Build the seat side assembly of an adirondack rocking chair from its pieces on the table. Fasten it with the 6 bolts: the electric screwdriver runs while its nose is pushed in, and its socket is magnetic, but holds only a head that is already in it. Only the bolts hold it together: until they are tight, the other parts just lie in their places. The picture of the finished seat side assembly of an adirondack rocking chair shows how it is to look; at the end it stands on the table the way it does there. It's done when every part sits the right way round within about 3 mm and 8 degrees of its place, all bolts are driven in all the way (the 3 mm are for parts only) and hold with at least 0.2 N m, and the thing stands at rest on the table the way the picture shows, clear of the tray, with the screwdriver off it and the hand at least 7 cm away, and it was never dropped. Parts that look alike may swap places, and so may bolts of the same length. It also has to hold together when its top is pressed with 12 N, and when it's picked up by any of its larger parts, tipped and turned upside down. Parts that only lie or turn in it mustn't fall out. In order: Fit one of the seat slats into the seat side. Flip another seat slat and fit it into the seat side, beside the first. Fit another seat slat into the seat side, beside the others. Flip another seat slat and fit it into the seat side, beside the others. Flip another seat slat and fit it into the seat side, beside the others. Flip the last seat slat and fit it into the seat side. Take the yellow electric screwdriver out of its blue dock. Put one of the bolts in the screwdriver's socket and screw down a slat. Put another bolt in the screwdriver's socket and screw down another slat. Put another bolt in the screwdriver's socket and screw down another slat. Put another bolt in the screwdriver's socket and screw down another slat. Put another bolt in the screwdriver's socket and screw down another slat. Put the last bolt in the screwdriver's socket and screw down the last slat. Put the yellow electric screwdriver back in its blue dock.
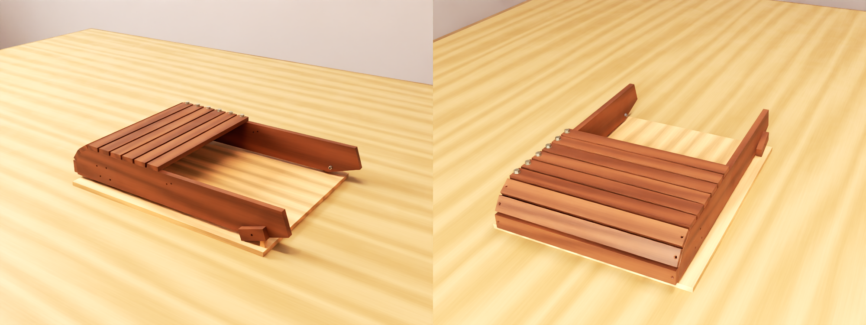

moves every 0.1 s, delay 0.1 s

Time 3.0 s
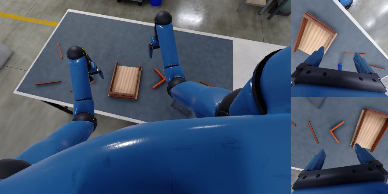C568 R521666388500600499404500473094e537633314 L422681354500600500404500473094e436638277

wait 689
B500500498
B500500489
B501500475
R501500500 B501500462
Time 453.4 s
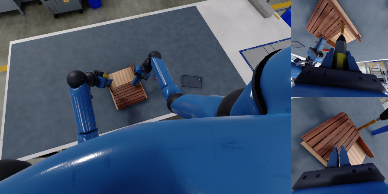C568 R481700355443574465418445518011e538641300 L448667345525585547412500548038e444649245

hold
hold
hold
hold
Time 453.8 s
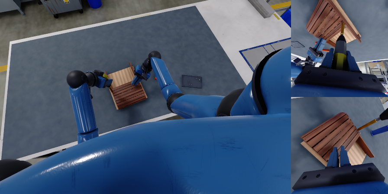C568 R481700355443574465418445518011e538641300 L448667345525585547412500548038e444649245

hold
hold
hold
hold
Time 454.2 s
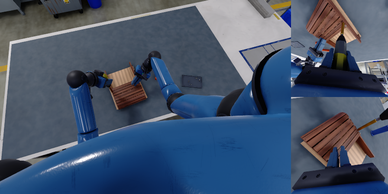C568 R481700355443574465418445518011e538641300 L448667345525585547412500548038e444649245

hold
hold
hold
hold
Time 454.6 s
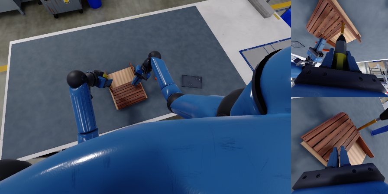C568 R481700355443574465418445518011e538641300 L448667345525585547412500548038e444649245

hold
hold
hold
R500501500
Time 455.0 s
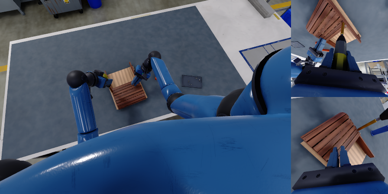C568 R481700355443574465418445518011e538641300 L448667345525585547412500548038e444649245

R500502500 L500500500
R500503500 L500501500
R500503500
R500502500
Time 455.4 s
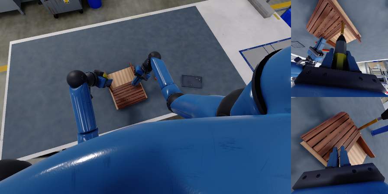C568 R481701355443574465418445518011e538641301 L448667345525585547412500548038e444649245

R500502500
R500503500
hold
L500502500
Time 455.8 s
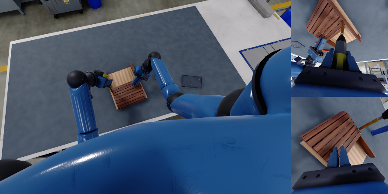C569 R479704351442574465418445518010e536644297 L446669341525584547412499548038e442651241

R500502499
hold
R500502498
L500500500
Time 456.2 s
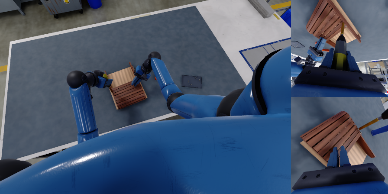C568 R480701355443574465418445518010e538641301 L448667345525584547412499548038e444649245

R500503498
L500501500
hold
hold
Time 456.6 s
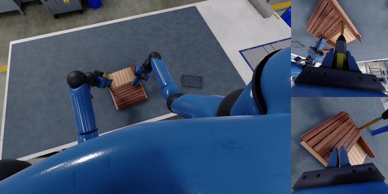C568 R480701355442574465418445518010e538641301 L448667345525584547412499548038e444649245

hold
hold
hold
hold
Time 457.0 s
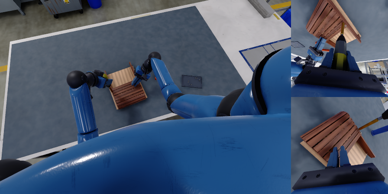C568 R480701355442574465418445518010e538641301 L448667345525584547412499548038e444649245

hold
hold
hold
hold
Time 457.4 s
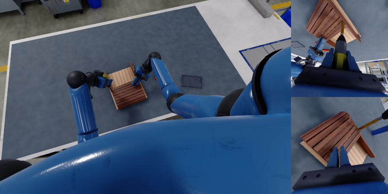C568 R480701355442574465418445518010e538641301 L448667345525584547412499548038e444649245

hold
hold
hold
hold
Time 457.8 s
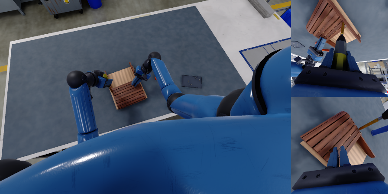C568 R480701355442574465418445518010e538641301 L448667345525584547412499548038e444649245

hold
hold
hold
hold
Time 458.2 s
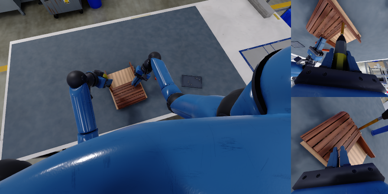C568 R480701355442574465418445518010e538641301 L448667345525584547412499548038e444649245

hold
hold
hold
hold
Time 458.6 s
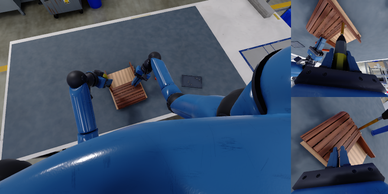C568 R480701355442574465418445518010e538641301 L448667345525584547412499548038e444649245

hold
hold
L500502501
hold
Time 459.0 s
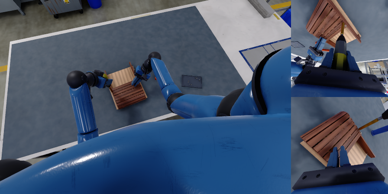C568 R480701355442574465418445518010e538641301 L448667345525584547412499548038e444649245

hold
hold
L500502500
hold
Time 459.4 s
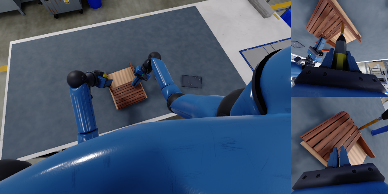C569 R479704350442574465419445518010e537644296 L446670341525585547412500548038e442651241

hold
hold
hold
hold
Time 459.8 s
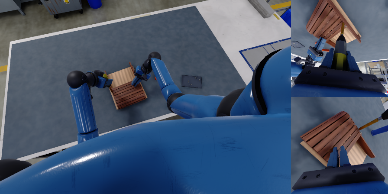C569 R479704350442574465419445518010e537644296 L446670341525584547412499548038e442651241

hold
hold
hold
hold
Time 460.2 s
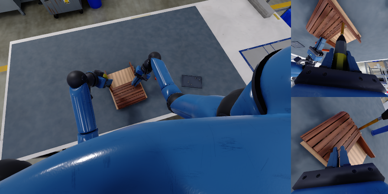C569 R479704350442574465419445518010e537644296 L446670341525584547412499548038e442651241

L500503501
hold
hold
hold
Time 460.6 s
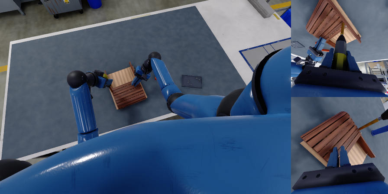C569 R479704350442574465419445518010e537644296 L446670341525585547412500548038e442651241

hold
hold
hold
R500502499
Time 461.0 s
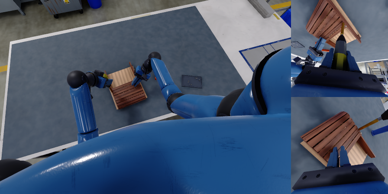C569 R479704350442574465418445518010e537644296 L446670341525585547412499548038e442651241

hold
L500503500
R500503499
hold
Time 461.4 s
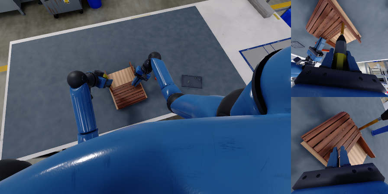C569 R479704350442574465418445518010e537644296 L446670341525584547412499548038e442651241

hold
hold
hold
hold
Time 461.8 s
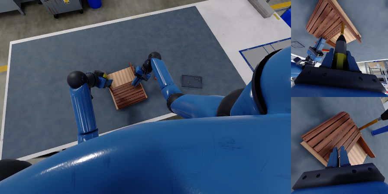C569 R479704350442574465419445518010e537644296 L446670341525584547412499548038e442651241

hold
hold
L500503501
hold
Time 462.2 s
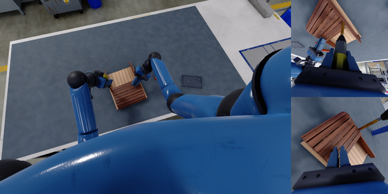C569 R479704350442574465419445518010e537644296 L446670341525584547412499548038e442651241

hold
hold
hold
L500503500
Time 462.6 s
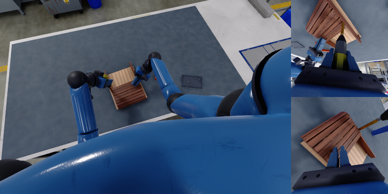C569 R479704350442574465419445518010e537644296 L446670341525585547412500548038e442651241

hold
hold
hold
hold
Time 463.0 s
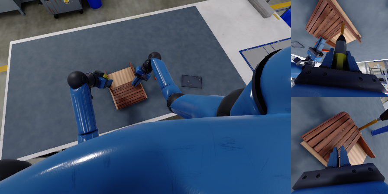C569 R479704350442574465419445518010e537644296 L446671341525584547412499548038e442651241

hold
hold
hold
L500503501
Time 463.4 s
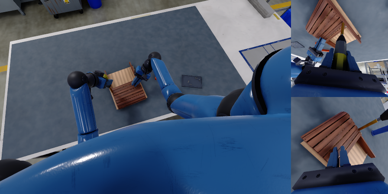C569 R479704350442574465419445518010e537644296 L446671341525584547412499548038e442651241

hold
hold
hold
hold
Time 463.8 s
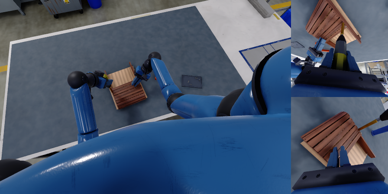C569 R479704350442574465419445518010e537644296 L446671341525584547412499548038e442651241

hold
hold
hold
hold
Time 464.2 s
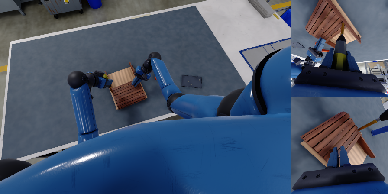C569 R479704350442574465419445518010e537644296 L446671341525585547412500548038e442651241

L500503500
hold
hold
hold
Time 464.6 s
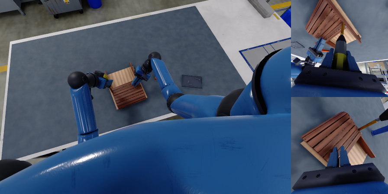C569 R479704350442574465419445518010e537644296 L446671341525584547412499548038e443651241

hold
hold
hold
hold
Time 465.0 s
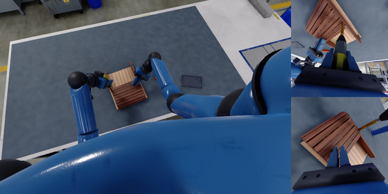C569 R479704350442574465419445518010e537644296 L446671341525584547412499548038e443651241

hold
hold
hold
hold
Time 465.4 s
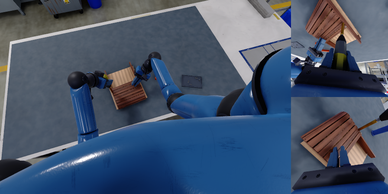C569 R479704350442574465419445518010e537644296 L446671341525584547412499548038e443651241

hold
hold
hold
L500501501
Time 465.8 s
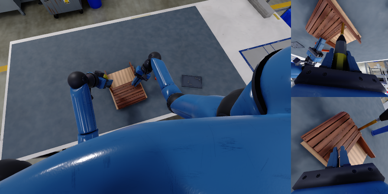C569 R479704350442574465419445518010e537644296 L446671341525584547412499548038e443651241

L500500501
L500498500
L500495500
R500502499 L500492500
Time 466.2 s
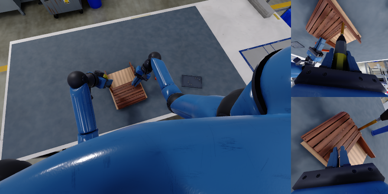C568 R481701355443574465418445518010e538641301 L448668345525584547412499548038e444649245

L501486500
L500485500
L500487501
L500492501
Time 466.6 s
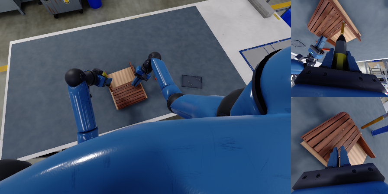C568 R481701354443574465418445518010e538641300 L448663345525585547412500548038e444648247

L500496500
hold
hold
hold
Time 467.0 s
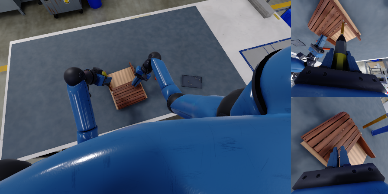C568 R481701354443574465418445518010e538641300 L448662345525585547412500548038e444648248

hold
hold
hold
hold
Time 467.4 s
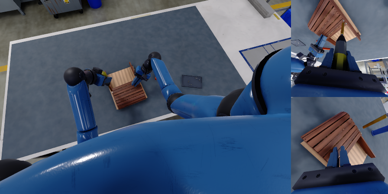C568 R481701354443574465418445518010e538641300 L448662345525585547412500548038e444648248

hold
hold
hold
hold
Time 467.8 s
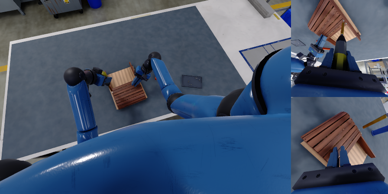C568 R481701354443574465418445518010e538641300 L448662345525585547412500548038e444648248

hold
hold
hold
hold
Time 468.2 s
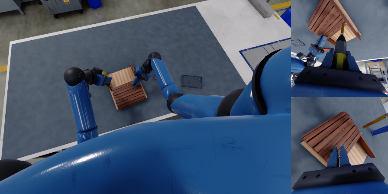C568 R481701354443574465418445518010e538641300 L448662345525585547412500548038e444648248

hold
hold
hold
hold
